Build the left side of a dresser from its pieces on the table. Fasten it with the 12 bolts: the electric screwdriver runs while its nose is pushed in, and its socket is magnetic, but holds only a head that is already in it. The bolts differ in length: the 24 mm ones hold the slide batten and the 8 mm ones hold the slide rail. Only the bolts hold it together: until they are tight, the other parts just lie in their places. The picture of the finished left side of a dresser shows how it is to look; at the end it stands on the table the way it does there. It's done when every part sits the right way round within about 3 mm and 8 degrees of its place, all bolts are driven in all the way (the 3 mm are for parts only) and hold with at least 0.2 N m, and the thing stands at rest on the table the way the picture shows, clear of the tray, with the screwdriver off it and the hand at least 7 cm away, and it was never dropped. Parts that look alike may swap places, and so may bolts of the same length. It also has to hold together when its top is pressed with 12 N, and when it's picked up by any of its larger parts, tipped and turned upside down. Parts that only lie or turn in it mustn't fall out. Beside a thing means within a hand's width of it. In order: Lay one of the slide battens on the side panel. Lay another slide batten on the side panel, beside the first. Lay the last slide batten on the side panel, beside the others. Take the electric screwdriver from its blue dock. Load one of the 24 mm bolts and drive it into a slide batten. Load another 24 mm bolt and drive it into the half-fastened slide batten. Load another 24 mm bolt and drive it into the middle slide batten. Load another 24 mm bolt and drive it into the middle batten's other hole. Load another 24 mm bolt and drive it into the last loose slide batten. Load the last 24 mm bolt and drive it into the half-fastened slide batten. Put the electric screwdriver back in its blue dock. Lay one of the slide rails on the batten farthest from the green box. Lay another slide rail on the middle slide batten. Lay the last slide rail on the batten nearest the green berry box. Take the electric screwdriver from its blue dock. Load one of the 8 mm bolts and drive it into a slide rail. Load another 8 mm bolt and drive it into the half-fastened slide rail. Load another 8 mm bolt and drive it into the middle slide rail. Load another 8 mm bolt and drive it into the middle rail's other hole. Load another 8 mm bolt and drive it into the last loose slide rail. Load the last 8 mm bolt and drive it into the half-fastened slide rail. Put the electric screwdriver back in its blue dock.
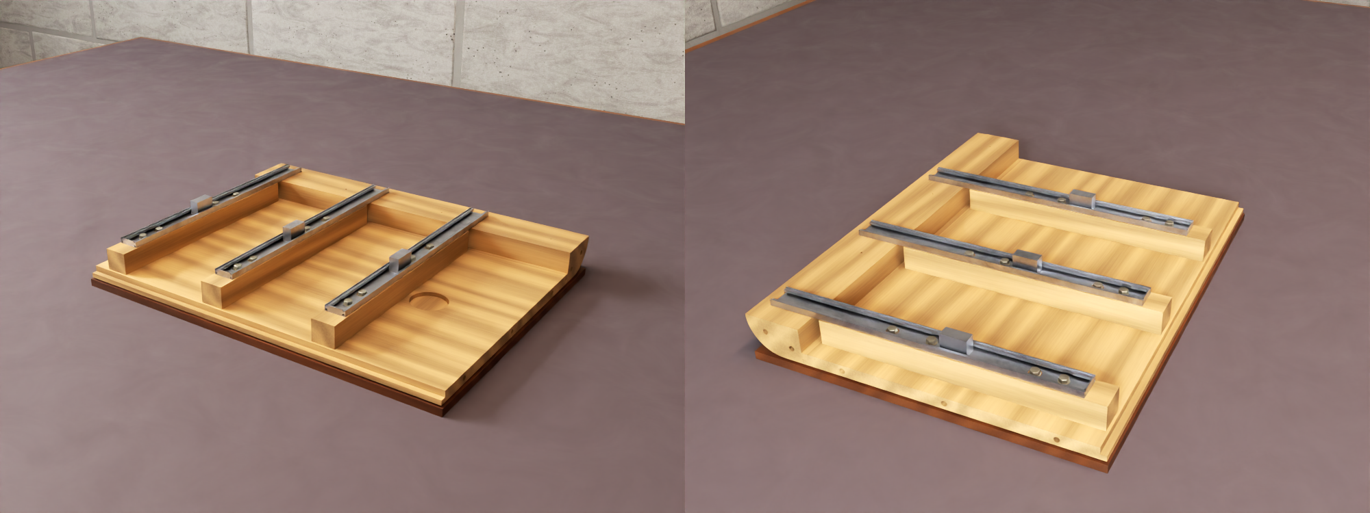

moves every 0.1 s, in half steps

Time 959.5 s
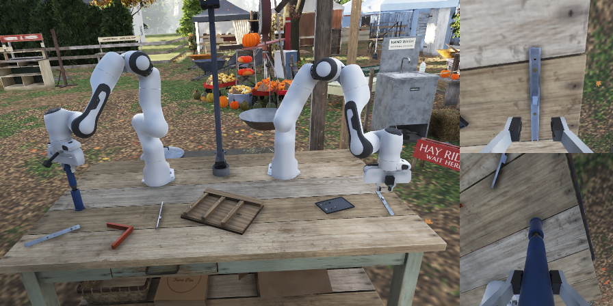C523 R303649578500600499409501541032e381535642 L672688567501600499599499489036e616554627

R500512498
R500512500
R500510500
R500508500
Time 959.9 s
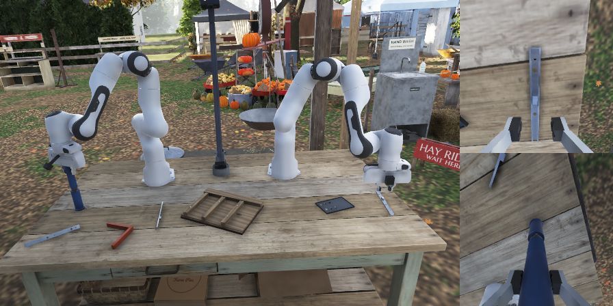C523 R303652578500600499409501541032e380536640 L672688567501600499599499489036e616554627

hold
hold
hold
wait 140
R500502500500500500524 L500502500500500500494
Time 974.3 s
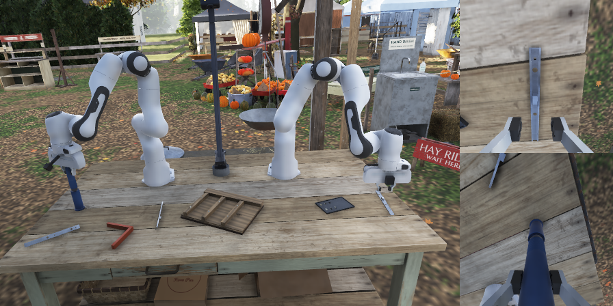C523 R303652578501600499409501541032e379536640 L672688567501600499599499489036e616554627

L498518500
L496538500500502500492
L496544500
L500538500
